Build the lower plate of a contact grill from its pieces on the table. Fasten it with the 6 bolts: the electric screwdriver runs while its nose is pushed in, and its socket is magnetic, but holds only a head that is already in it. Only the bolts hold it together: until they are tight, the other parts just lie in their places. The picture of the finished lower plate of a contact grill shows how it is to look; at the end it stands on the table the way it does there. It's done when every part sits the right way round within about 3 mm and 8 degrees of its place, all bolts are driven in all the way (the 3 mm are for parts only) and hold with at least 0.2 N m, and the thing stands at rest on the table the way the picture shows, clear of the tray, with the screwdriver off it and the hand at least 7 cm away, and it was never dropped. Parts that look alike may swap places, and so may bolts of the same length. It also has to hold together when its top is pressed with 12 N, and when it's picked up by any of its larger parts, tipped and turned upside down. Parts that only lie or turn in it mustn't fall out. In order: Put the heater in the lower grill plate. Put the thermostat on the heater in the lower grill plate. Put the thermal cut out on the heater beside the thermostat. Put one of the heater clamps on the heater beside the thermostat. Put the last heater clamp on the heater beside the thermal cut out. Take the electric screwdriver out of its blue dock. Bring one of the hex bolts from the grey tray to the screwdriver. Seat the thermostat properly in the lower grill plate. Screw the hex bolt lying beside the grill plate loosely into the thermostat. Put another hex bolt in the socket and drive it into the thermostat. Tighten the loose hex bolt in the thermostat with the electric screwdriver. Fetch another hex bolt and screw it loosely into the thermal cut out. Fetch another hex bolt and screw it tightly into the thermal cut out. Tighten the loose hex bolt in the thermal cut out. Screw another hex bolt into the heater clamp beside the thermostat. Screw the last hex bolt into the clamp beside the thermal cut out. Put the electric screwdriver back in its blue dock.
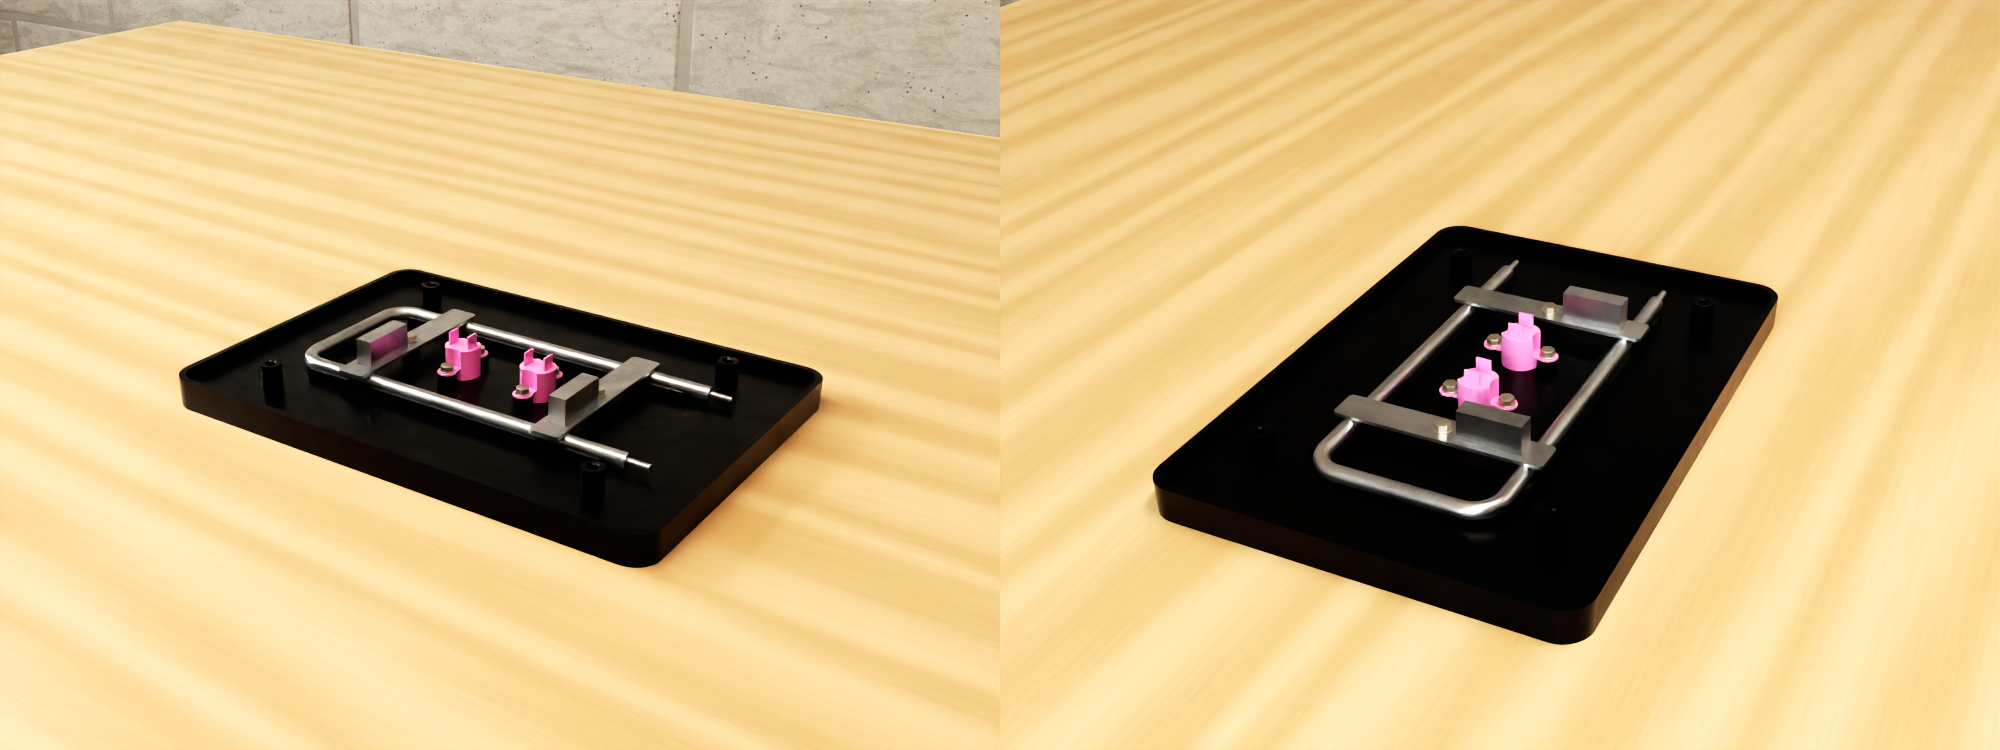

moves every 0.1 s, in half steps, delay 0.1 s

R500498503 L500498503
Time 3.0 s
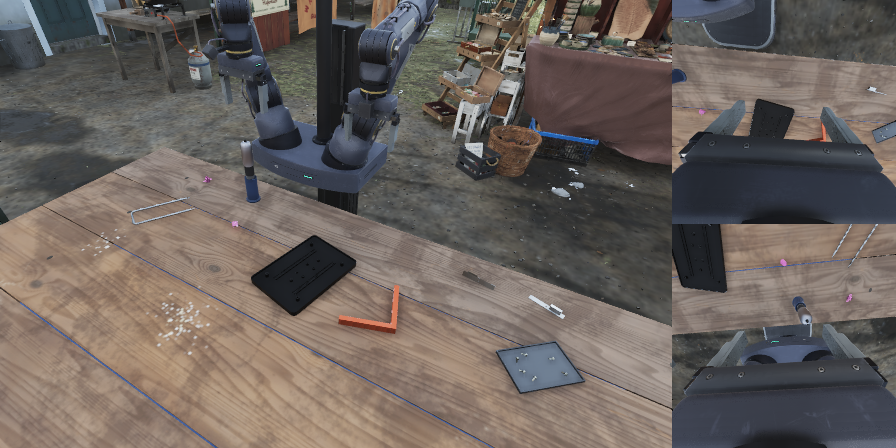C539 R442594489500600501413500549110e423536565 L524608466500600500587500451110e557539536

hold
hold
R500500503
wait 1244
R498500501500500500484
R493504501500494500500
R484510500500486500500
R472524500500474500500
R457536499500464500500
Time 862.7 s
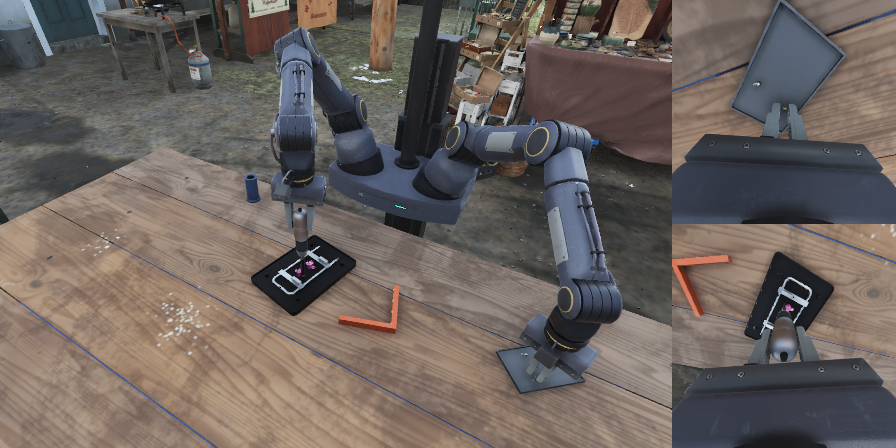C539 R483635413500600501401500517035e478559490 L607675347500600500561500421011e613582417

hold
hold
hold
hold
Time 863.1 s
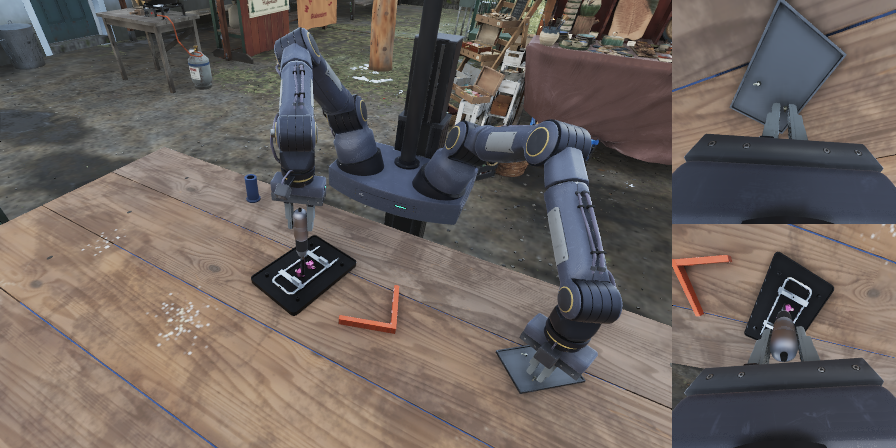C539 R483635413500600501401500517035e478559490 L607675347500600500561500421011e613582417

hold
hold
hold
hold
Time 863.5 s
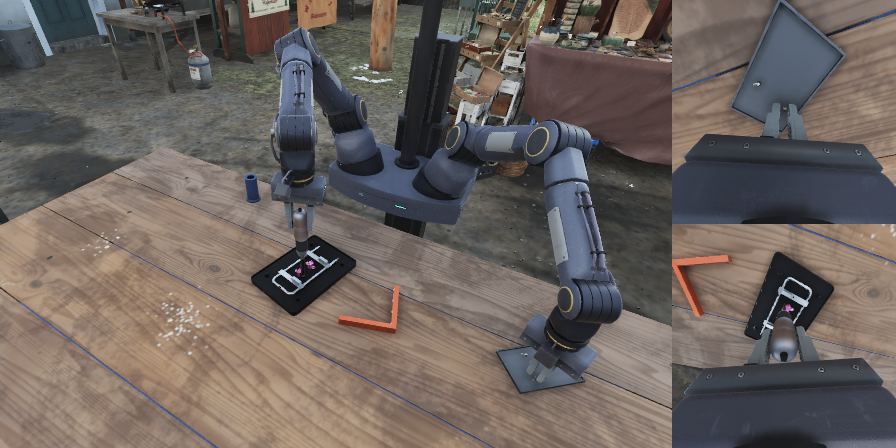C539 R483635413500600501401500517035e478559490 L607675347500600500561500421011e613582417

hold
hold
hold
hold
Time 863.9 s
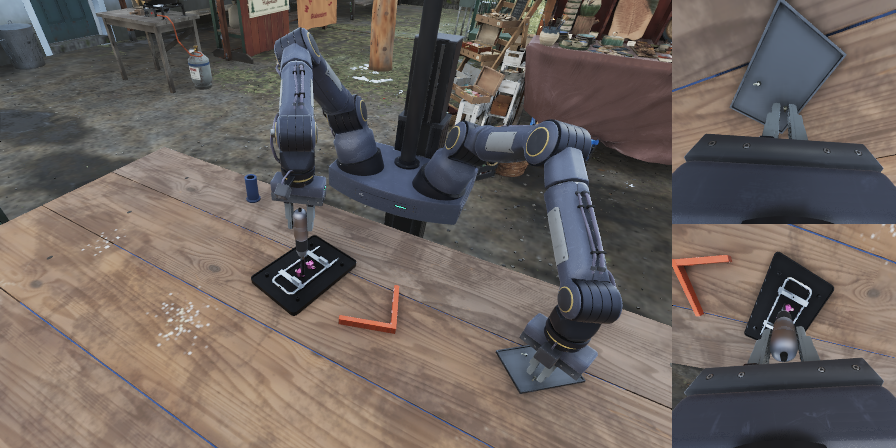C539 R483635413500600501401500517035e478559490 L607675347500600500561500421011e613582417

R500502503
hold
R498504504
R498506504
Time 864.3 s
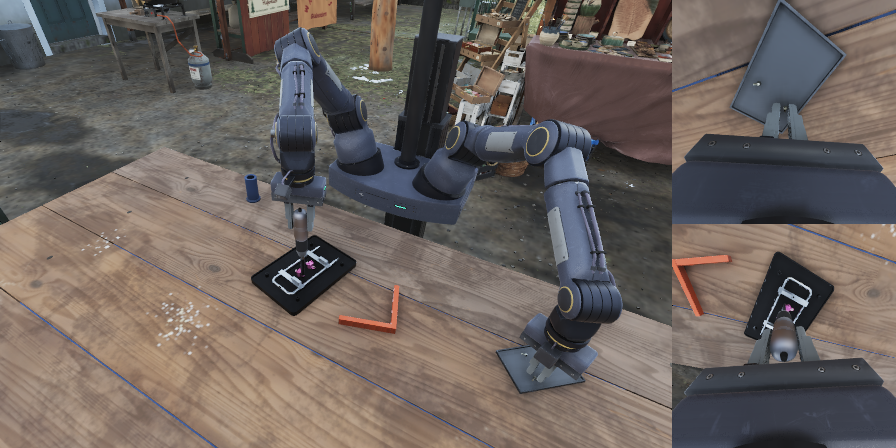C539 R483635413500600501401500517035e478559490 L607675347500600500561500421011e613582417

hold
R500506503
hold
R500502503
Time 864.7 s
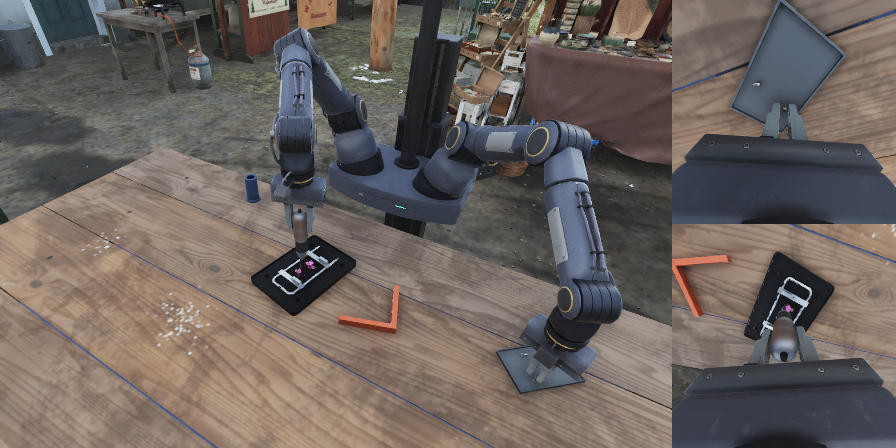C539 R483636413500600500401500517035e478559490 L606675347500600500561500421011e613582417

R500504503
hold
hold
hold
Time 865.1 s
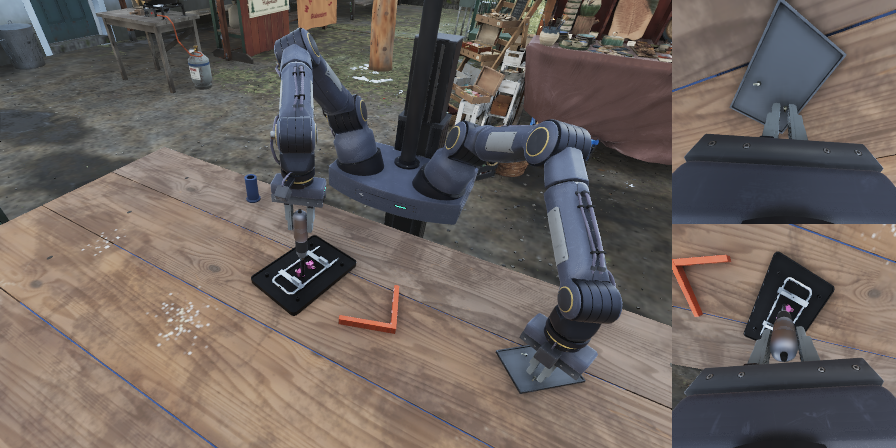C539 R483636413500600501401500517035e478559490 L607675347500600500561500421011e613582417

R501504504
hold
hold
R500504503
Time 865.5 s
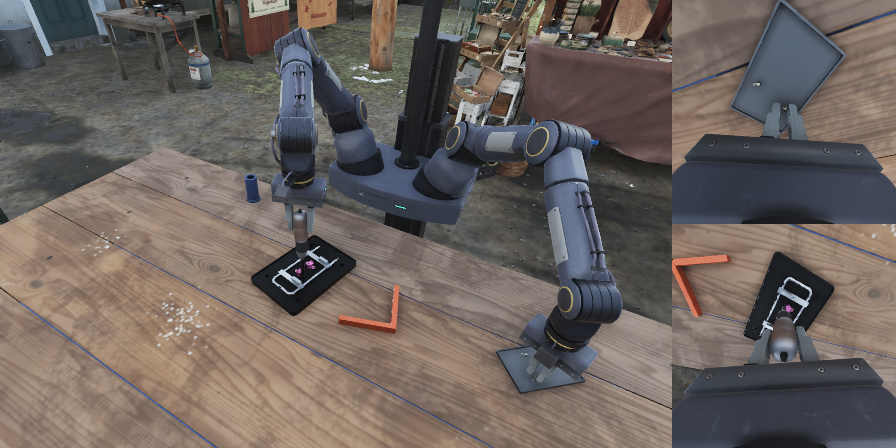C539 R483636413500600500401500517035e478559490 L607675347500600500561500421011e613582417

hold
R500506503
hold
hold
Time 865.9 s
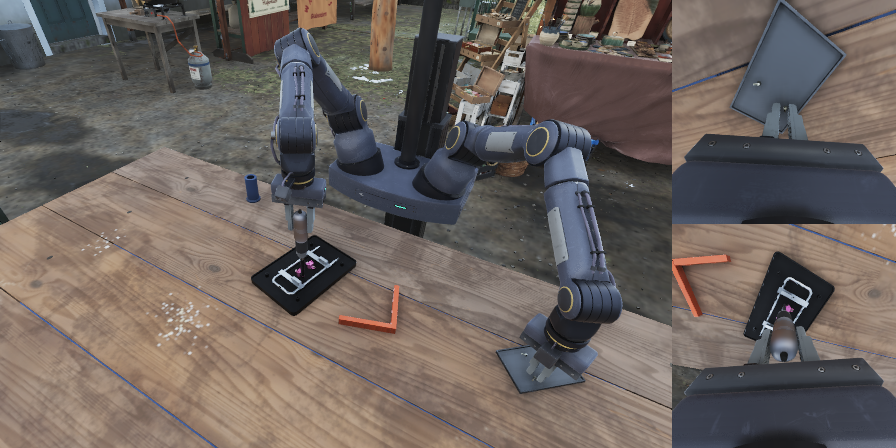C539 R483637413500600500401500517035e478559490 L607675347500600500561500421011e613582417

R501504504
hold
R500506503
hold
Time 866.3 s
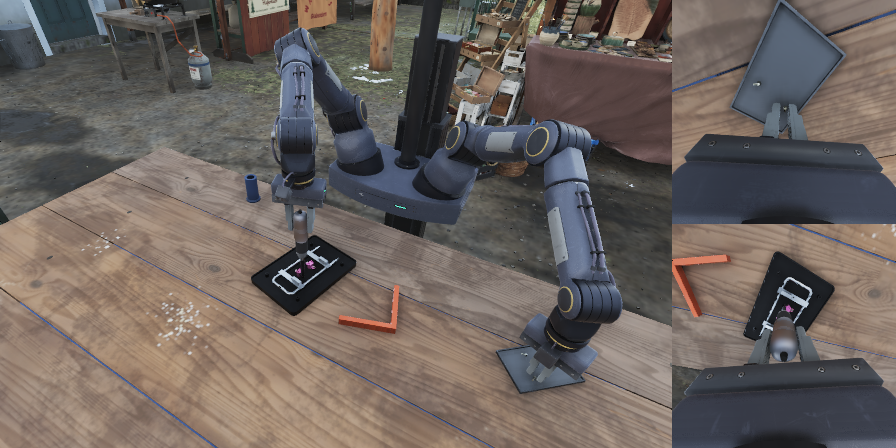C539 R483637413500600500401500517035e478559490 L607675347500600500561500421011e613582417

hold
hold
hold
hold
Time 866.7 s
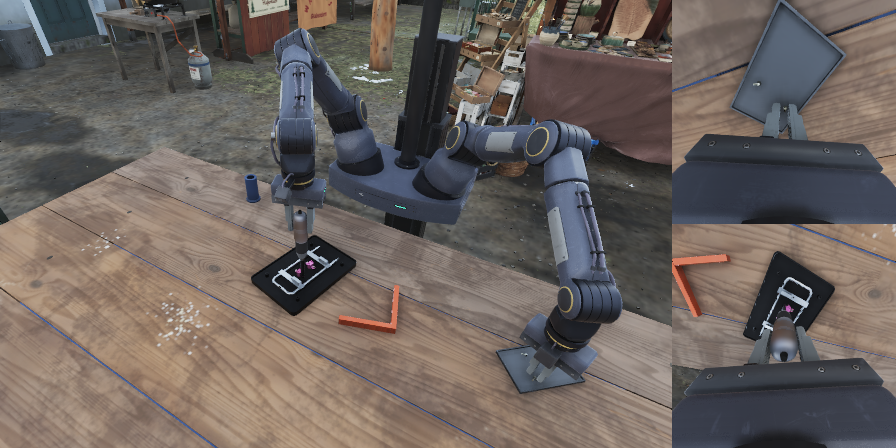C539 R483637413500600501401500516035e478560490 L607675347500600500561500421011e613582417

hold
hold
hold
hold
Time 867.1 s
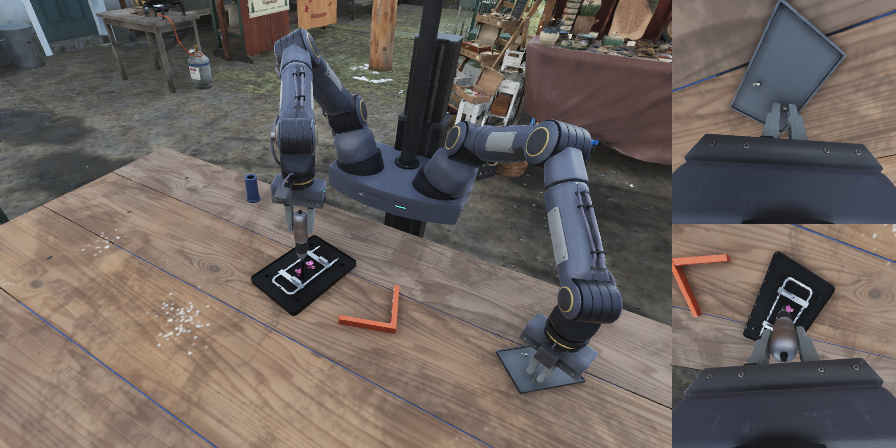C539 R483637413500600500401500517035e478560490 L607675347500600500561500421011e613582417

hold
hold
hold
hold
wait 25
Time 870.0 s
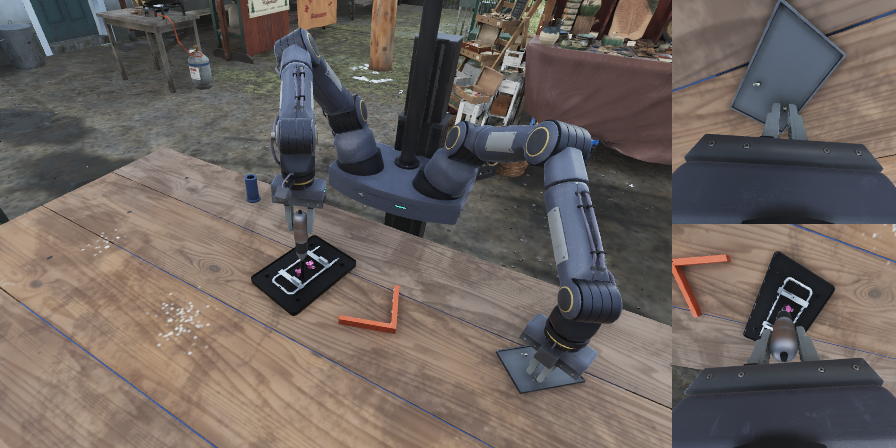C539 R483637413500600500401500517035e478560490 L607675347500600500561500421011e613582417

hold
hold
hold
hold
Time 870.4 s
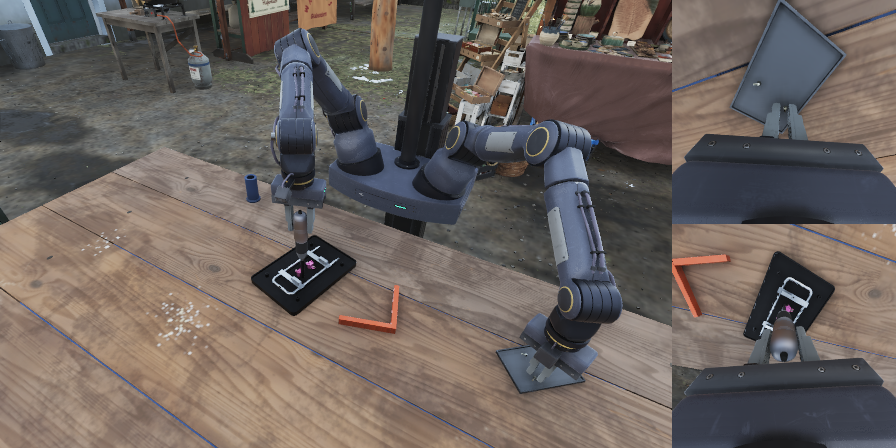C539 R483637413500600500401500517035e478560490 L607675347500600500561500421011e613582417

hold
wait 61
R501498504 L500504503
R501488504 L500510500
R501474504 L500512500
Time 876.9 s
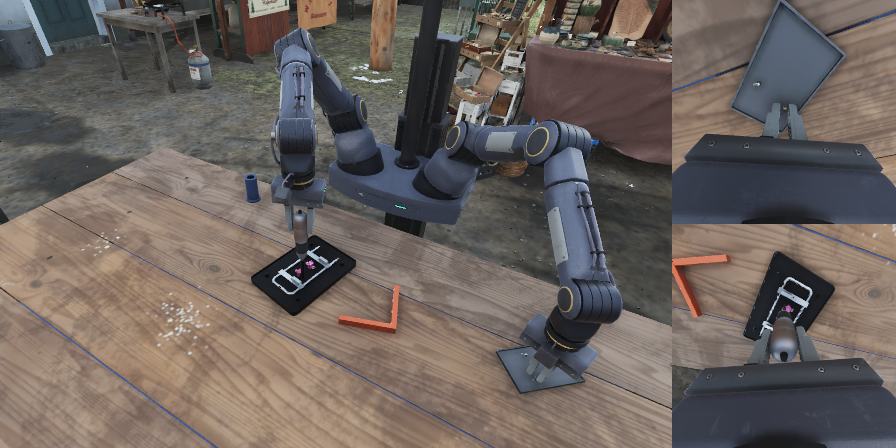C539 R483637413500600500401500517035e478559490 L607676347500600500561500421011e613582417

R500458503 L501508502
R500450500 L501504504
R499452498 L500502503500500500489
R499462498
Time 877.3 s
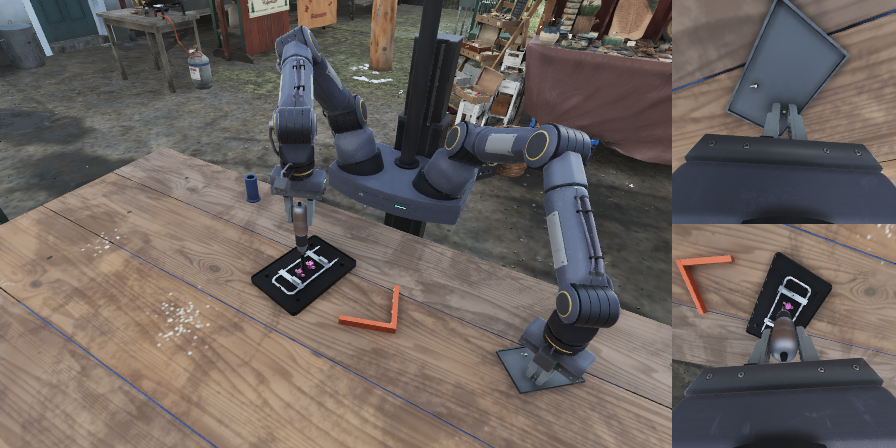C539 R483630413500600501401500517035e479558491 L607678347500600500561500421011e613583416

R497472503
R498486504
hold
hold
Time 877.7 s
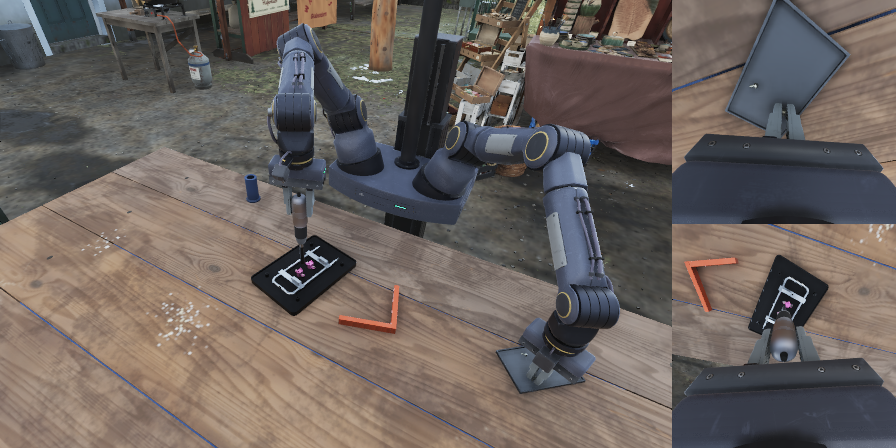C539 R483625413500600501401500517035e480557492 L607678347500600501561500421006e613584416

hold
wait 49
L505496506
L512496511
L516496513
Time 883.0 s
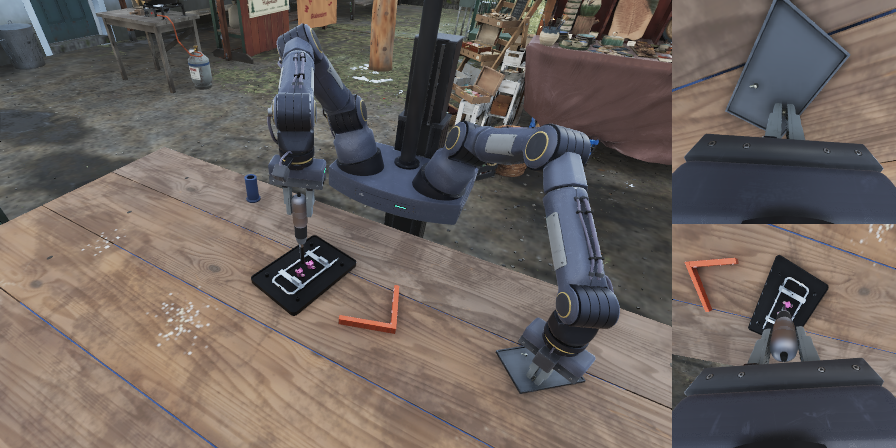C539 R483625413500600501401500517035e480557491 L607678347500600501561500421006e613583416

L513496513
L506496508
L503496503500500500514
L500498503500500500505
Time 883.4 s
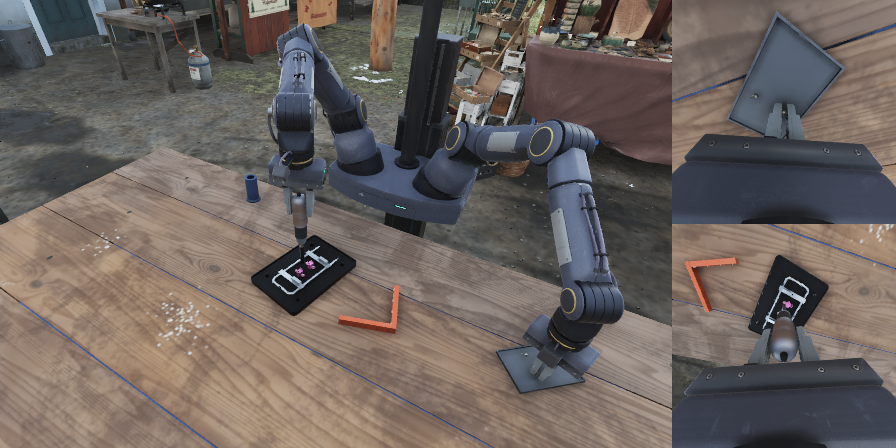C539 R483625413500600501401500517035e480557491 L610678349500600501561500421006e615582417

hold
hold
hold
hold
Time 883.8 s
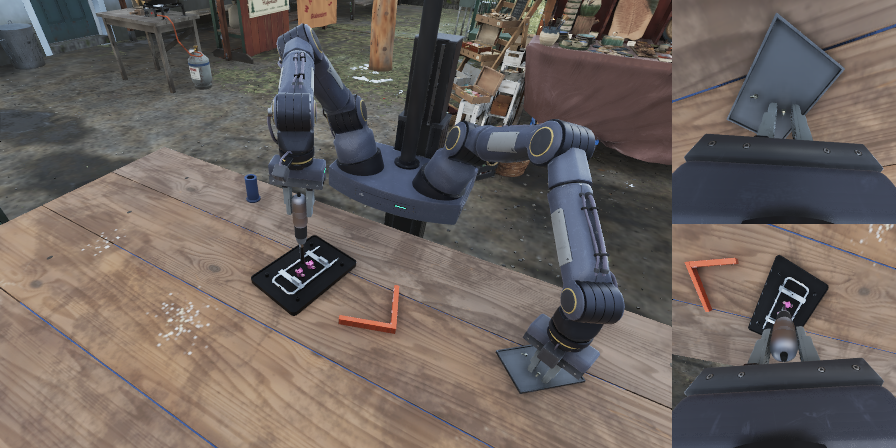C539 R483625413500600501401500517035e480557491 L610678349500600501561501421011e615582417

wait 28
L498496501
L496496498
L493496495
L491498495
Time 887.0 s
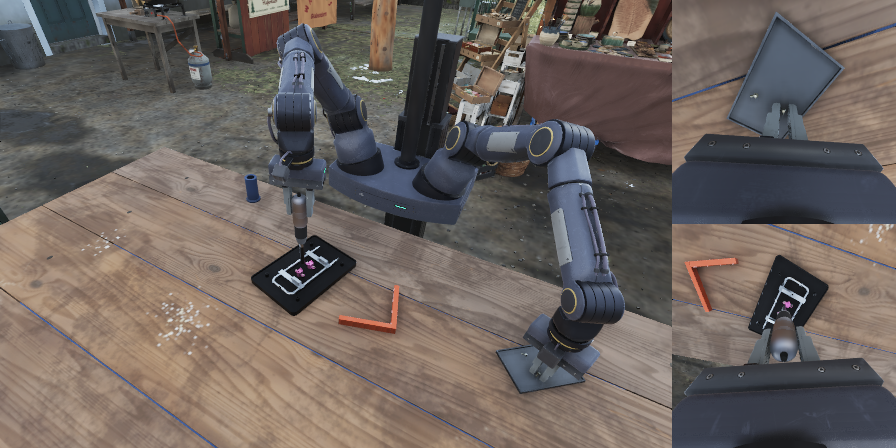C539 R483625413500600501401500517035e480557491 L609678349500600501561500421011e615582417

L489498493
L489498493
L492500496
hold
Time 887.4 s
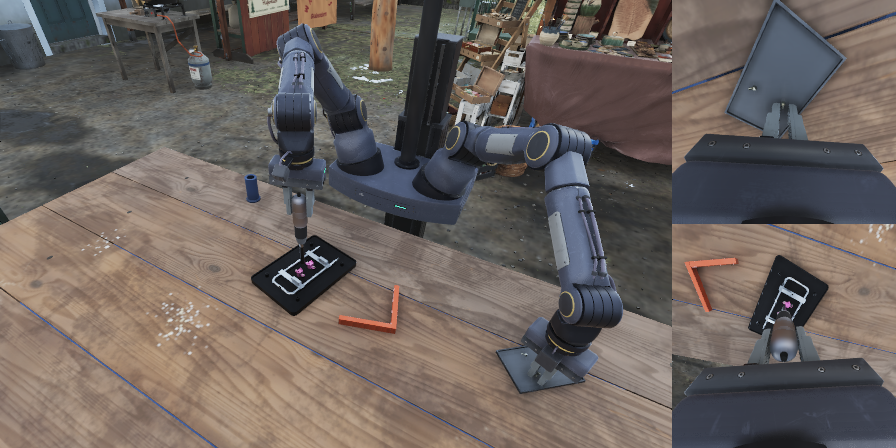C539 R483625413500600501401500517035e480557491 L608678347500600501561501421011e613584416

hold
L500498503498500501489
hold
hold
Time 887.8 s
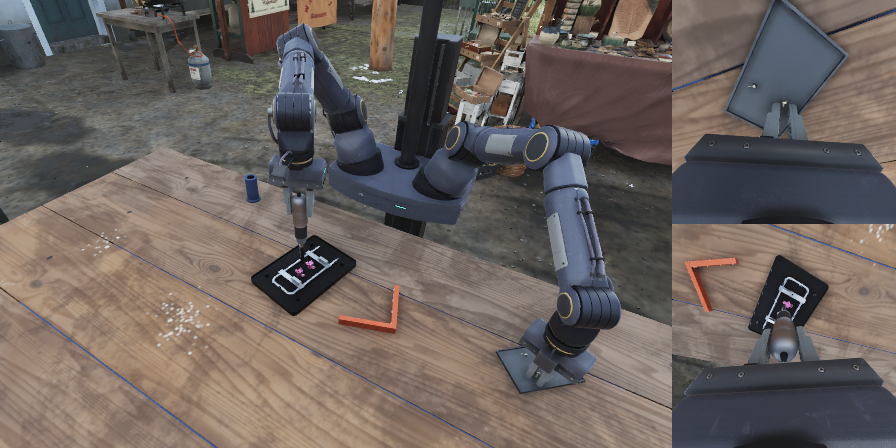C539 R483625413500600501401500517035e480557491 L607678346500600500561501421011e613584416

hold
hold
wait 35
R501496504 L498496501
R505492509 L500488503
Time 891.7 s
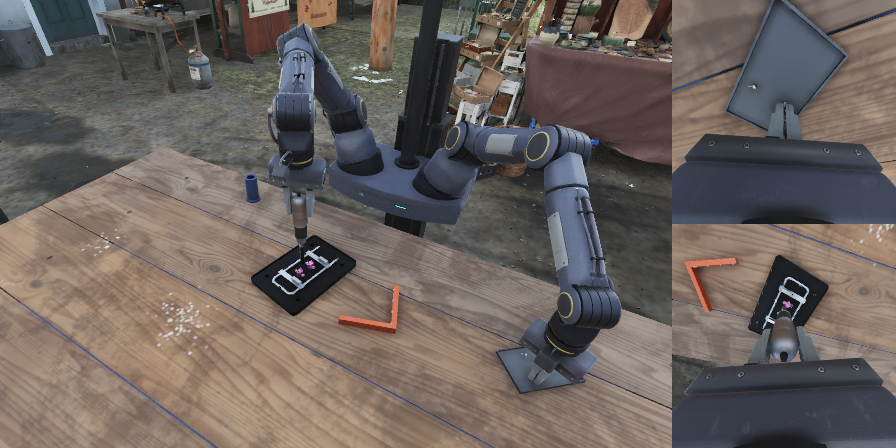C539 R483625413500600501401500517035e480557491 L607678346500600500561500421001e613584416

R513488515 L497476505
R526482528 L486466514503494503500
R541476539 L471460527508486506500
R555468550 L449466548513476513500
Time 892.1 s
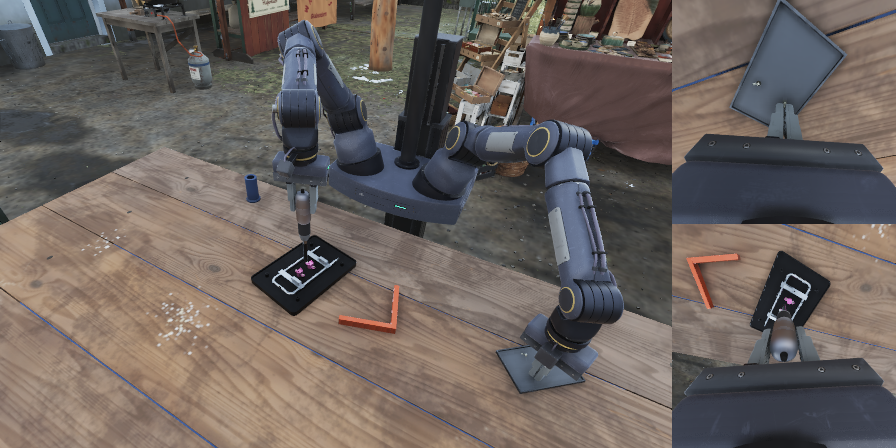C539 R485623416500600501401500517035e480555494 L606675347499600501562502422001e613581417

R564464558 L432474568517466517500
R573458562 L423486580524460519500
R574456560 L422490581528458518500
R569460557 L416494583531456518500
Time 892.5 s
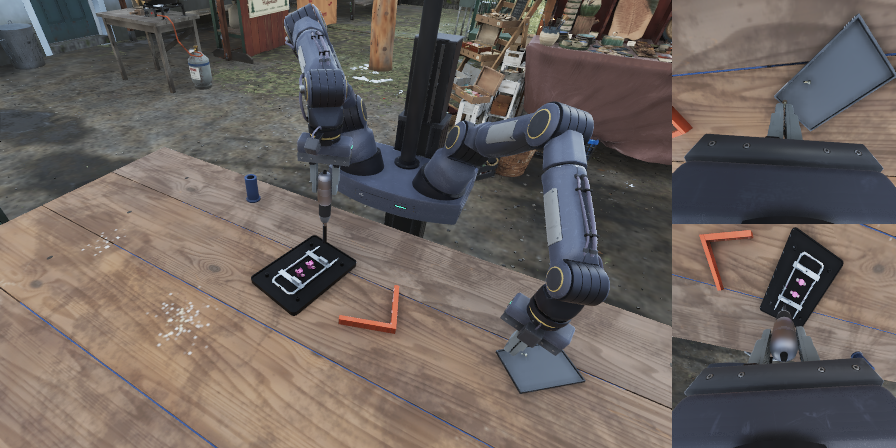C539 R501615428500600500401500517035e485546506 L591669362484598513579521442001e612573422

R554470549 L412492585533456517500
R538480536 L413492583534458516500
R525488523 L418490579536460514500
R514492514 L415490582537460513500
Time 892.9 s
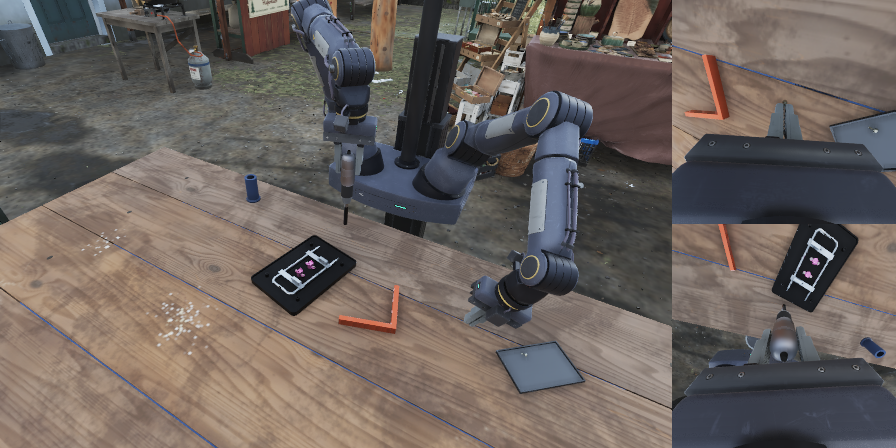C539 R510610436500600500401500517035e487543511 L576668376469592526588538471001e612570423

L413488586540460511500
L417488585540462508500
L418486582543464508500
L416486581543468508500
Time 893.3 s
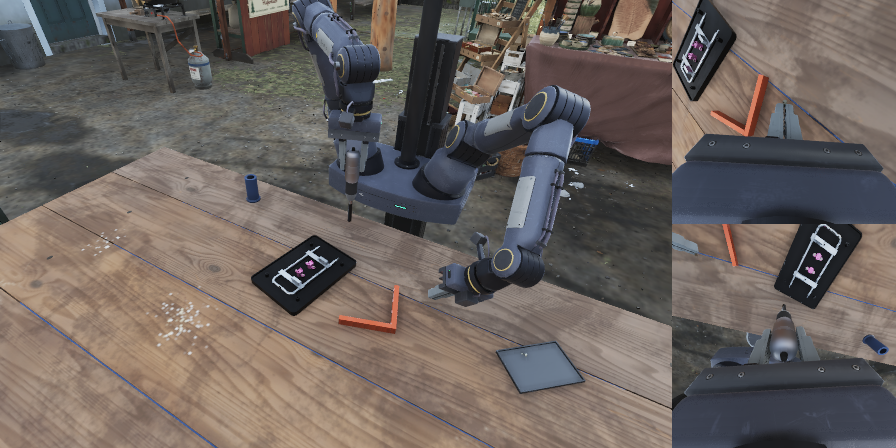C539 R512610438500600501401500517035e487542512 L556666396451577541587547514001e610568424

L415490582544470505500
L418492582547470503500
L421488580547472503500
L422484576548474501500
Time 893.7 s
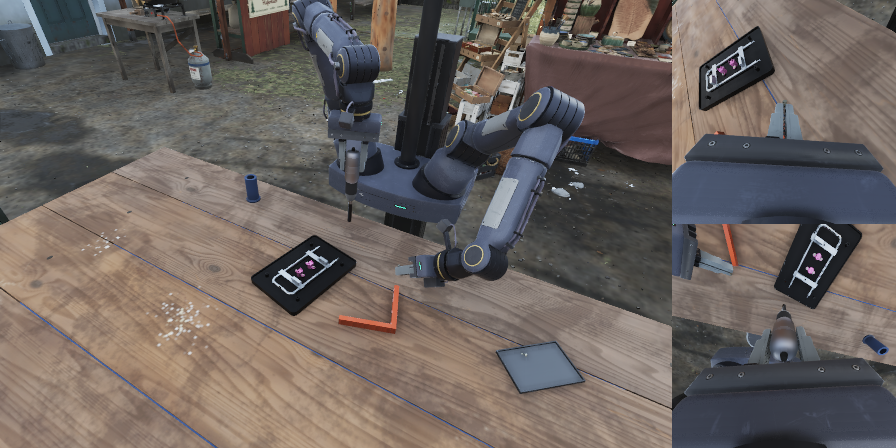C539 R512610438500600501401500517035e487542512 L540665410440562550580541544001e607569423

L420482575551476502500
L418482577551480502500
L421484574547482500500
L433486564541486499500
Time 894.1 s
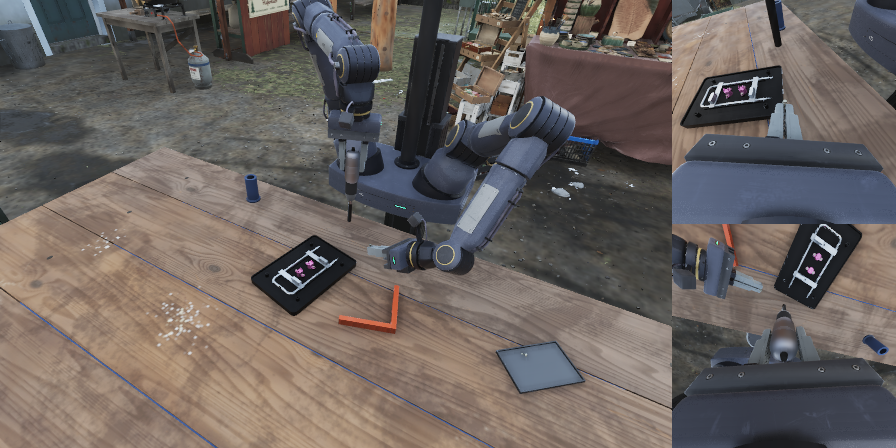C539 R512610438500600501401500517035e487542512 L524662426430542558570520569001e602574420

L450488552533490499500
L469486534521494500500
L481480518510498499500
hold
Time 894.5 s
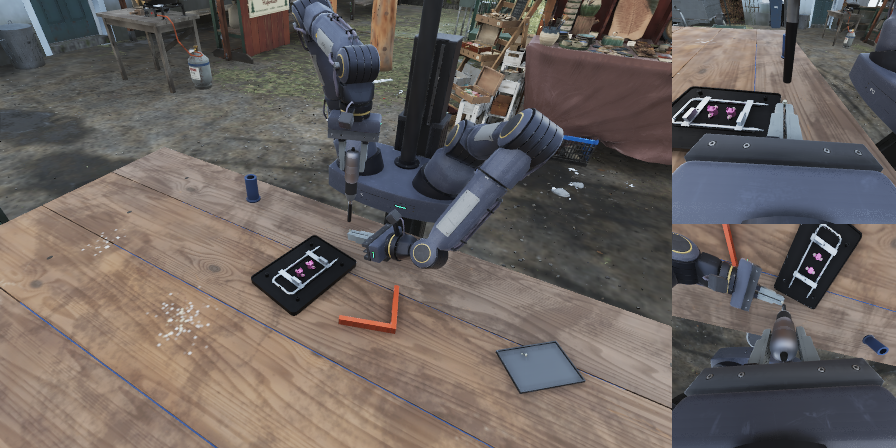C539 R512610438500600501401500517035e487542512 L513659437426528561564502577001e598578418

L498494504500500500500
hold
L501498502
hold
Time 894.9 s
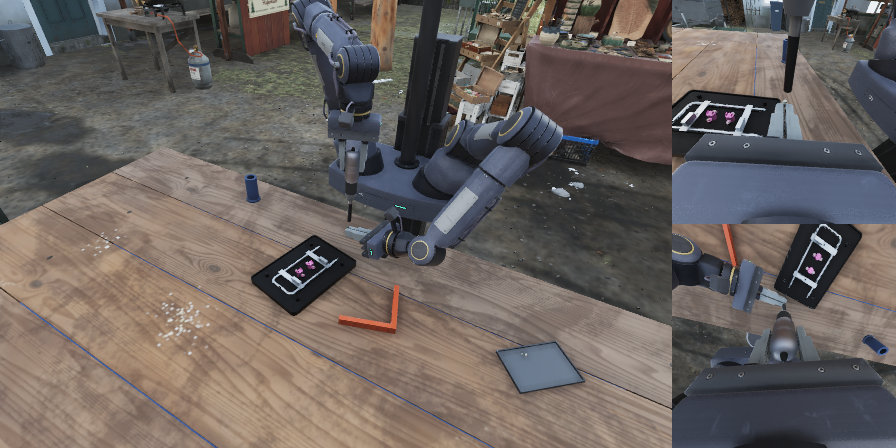C539 R512610438500600501401500517035e487542512 L512657437426527561564501577001e598577418

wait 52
L501492502
L504484502
L504480505
L501480504
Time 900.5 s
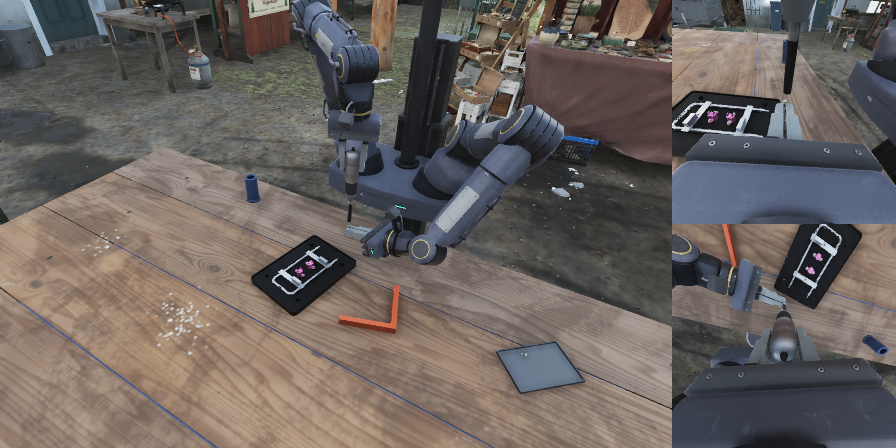C539 R512610438500600501401500517035e487542512 L512656437426527561564501577001e598576419

L500484503
L501488502
L501492502
L498492501
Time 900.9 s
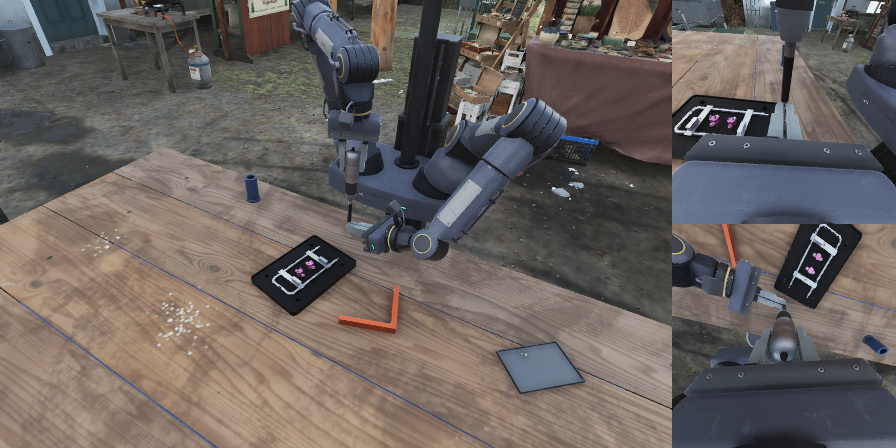C539 R512610438500600501401500517035e487542512 L512653437426527561564501577001e599574420

L498494501
hold
hold
hold
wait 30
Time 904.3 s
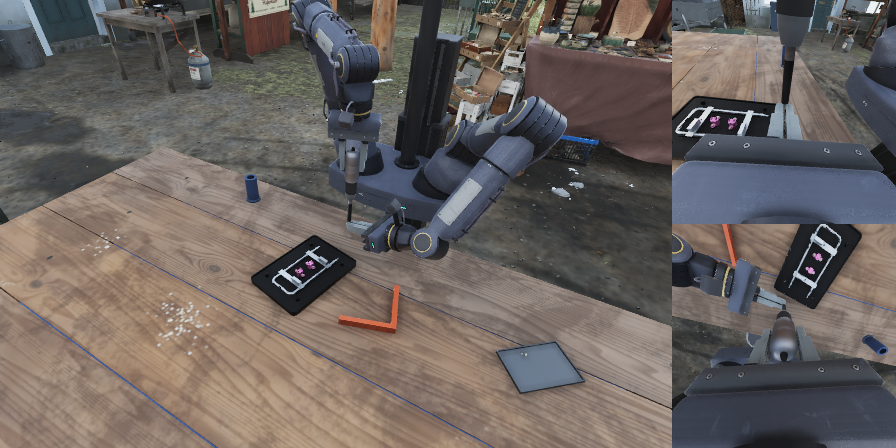C539 R512610438500600501401500517035e487542512 L512652437426527561564501577001e599573420

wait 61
L500498503500500500515
L500498503500500500507
hold
hold
hold
L501500502
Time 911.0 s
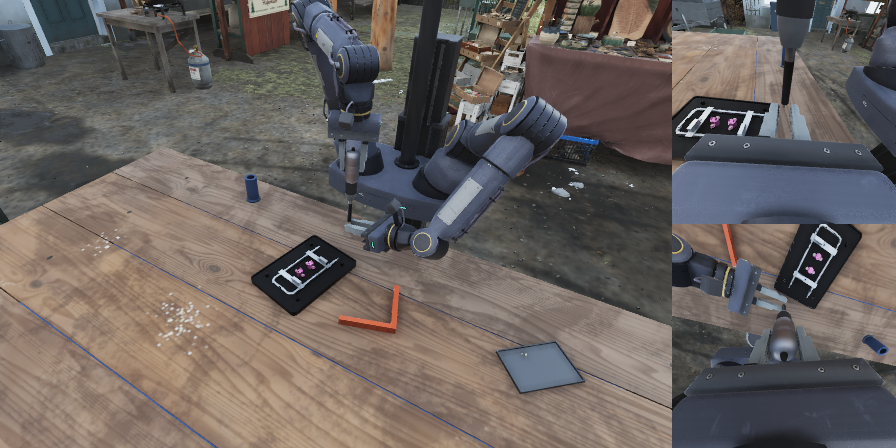C539 R512610438500600501401500517035e487542512 L512652437426527561564501577009e599573421

L503500500
L509500495
L518498487498500501504
L533500475490502503500
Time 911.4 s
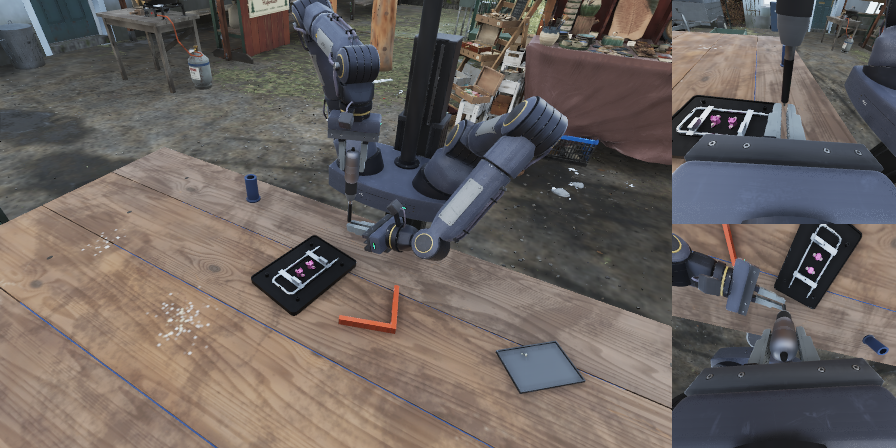C539 R512610438500600501401500517035e487542512 L513652436426527561564501577007e600573420

R498498501 L546502464478506505500
R493502501 L558508454459514511500
R483510496 L564510449445520515500
R467522489 L570514444435528518500
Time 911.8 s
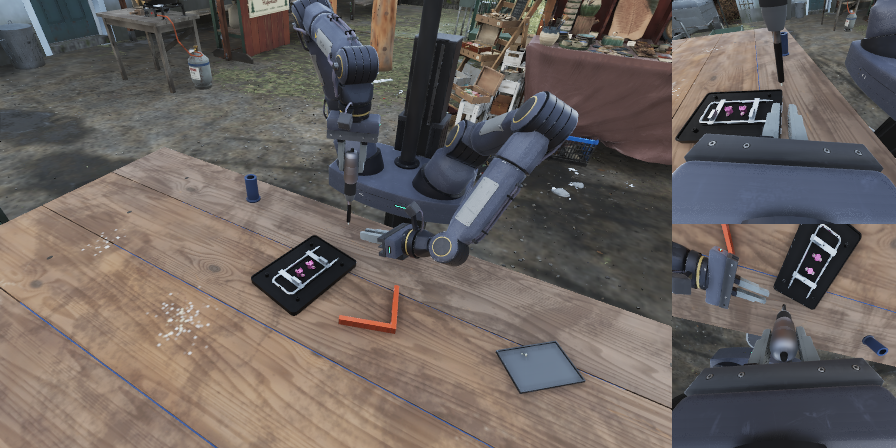C539 R511611437500600501401500517035e487542512 L523653428428536560568520570011e604571422

R452532480 L573514444432532518500
R437542472 L575514443430536517500
R433548467 L575512443432540515500
R443546472 L575514443433544514500
